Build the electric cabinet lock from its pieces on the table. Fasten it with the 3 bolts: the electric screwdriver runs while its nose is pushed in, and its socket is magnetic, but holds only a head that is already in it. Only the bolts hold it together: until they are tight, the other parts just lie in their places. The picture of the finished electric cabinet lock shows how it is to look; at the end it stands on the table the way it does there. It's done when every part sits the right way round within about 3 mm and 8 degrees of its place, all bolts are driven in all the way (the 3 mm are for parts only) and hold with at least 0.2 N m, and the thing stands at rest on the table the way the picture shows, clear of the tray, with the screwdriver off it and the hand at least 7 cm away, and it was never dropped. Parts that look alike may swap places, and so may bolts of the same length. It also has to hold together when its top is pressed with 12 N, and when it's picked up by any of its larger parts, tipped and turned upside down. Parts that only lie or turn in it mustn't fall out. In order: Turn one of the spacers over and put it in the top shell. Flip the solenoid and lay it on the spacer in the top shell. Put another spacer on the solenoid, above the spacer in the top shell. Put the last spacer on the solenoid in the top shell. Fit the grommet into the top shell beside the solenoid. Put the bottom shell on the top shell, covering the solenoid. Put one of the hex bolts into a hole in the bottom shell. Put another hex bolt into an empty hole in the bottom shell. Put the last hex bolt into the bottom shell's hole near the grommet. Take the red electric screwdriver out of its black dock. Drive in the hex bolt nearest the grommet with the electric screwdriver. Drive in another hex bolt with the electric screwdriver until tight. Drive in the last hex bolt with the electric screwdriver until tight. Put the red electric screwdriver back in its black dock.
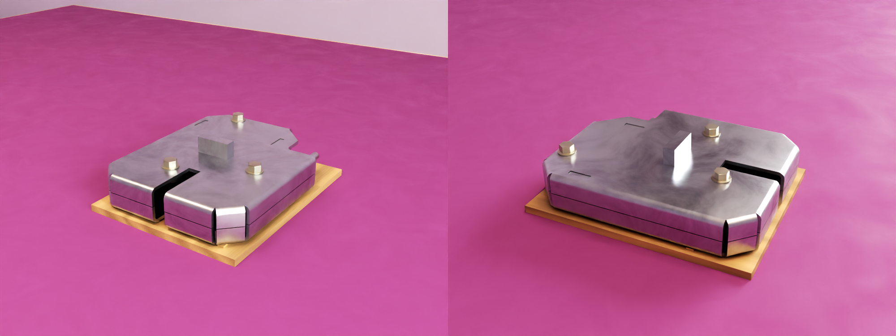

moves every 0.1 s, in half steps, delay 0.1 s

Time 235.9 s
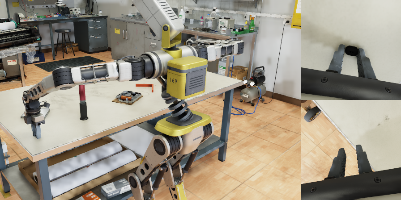C521 R568645728501600500472500596022e628588689 L362683584500600501574500432024e415594547

hold
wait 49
L500490500
L502474499
L500458500
L500448500
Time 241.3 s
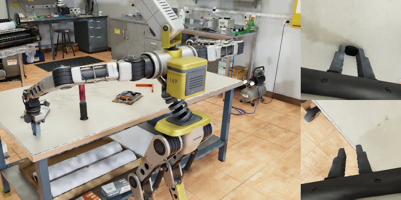C521 R568645728501600500472500596022e628588689 L363679584500600501574500432024e415592544

L498442501
L498442496
L499448498
L500460500
L501476502
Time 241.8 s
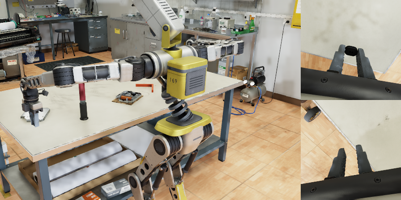C521 R568645728501600500472500596022e628588689 L362664583500600501574501432024e417590540

hold
hold
L500500500
hold
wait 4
R496500502 L500500496 B500500506
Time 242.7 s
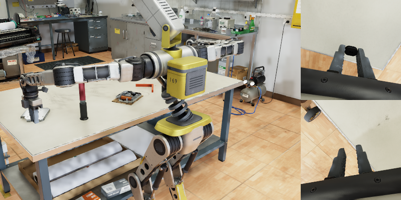C521 R568645728501600500472500596022e628588689 L362662584500600501574500432024e417589540

R487500505500496500500 L502500481500498500500 B500500518
R468500507500492500500 L504500458500492500500 B500500532
R452500507500490500500 L508502438500488500500 B500500545
R449500508500490500500 L514502433500488500500 B500500557
R450498505500490500500 L516500438500490500500 B500500565
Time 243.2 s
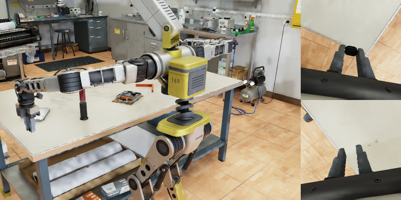C521 R541645732501600500453500588022e609590707 L369662549500600500586500449024e432591517

R458498502500490500500 L516500450500492500500 B500500570
R468500499500492500500 L517500464500494500500 B500500573
R481500498 L511500477500496500500 B500500572
R496500499 L503500493 B500500567
R508500501500502502500 L495500509500502500500 B500500560
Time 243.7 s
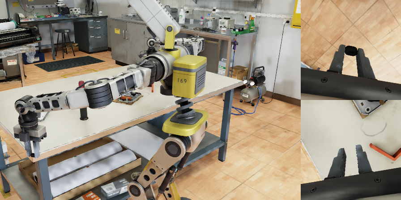C521 R502644729501600500429500570022e577591724 L391662502499600501597501476024e458591493

R520502507500504502500 L485500523498504500500 B500500550
R532500509500506500500 L475500535498506500500 B500500538
R542500513500510500500 L463498545500510498500 B500500524
R549500516500512500500 L458498552500512498500
R551502519500512500500 L457500556500512500500e452488527
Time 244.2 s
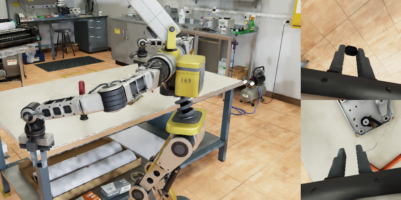C521 R492644726500600501424500565022e564589727 L399662492500600500599500483024e469590486

R543502515500508500500e541492484 L465500546500510502500
R526500507500506500500 L480500527e479492513
Re510504497 L491500510
R502500500 Le496494502
Re500506500
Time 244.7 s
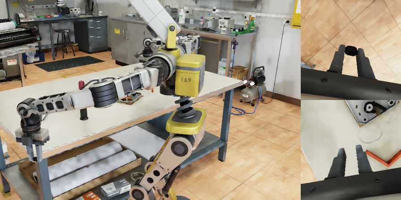C521 R499645728500600500427500569022e571587724 L394662499500600500598500479024e463589489

Le498494502
Re500506500
Le498496502
R500498500 L500498500
hold
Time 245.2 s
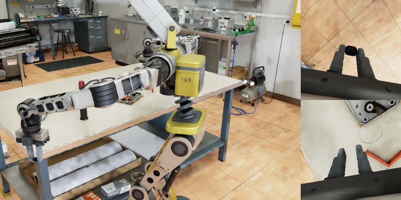C521 R499644728500600500427500569022e571587724 L394662499499600500598501479024e463588489

hold
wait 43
R496500496498500500522 L502500506500504502500
R483494479492504496500 L508496529500516504500
R468490462486508491500 L515488553500530506500
R455488449481510489500 L520484573502542508500
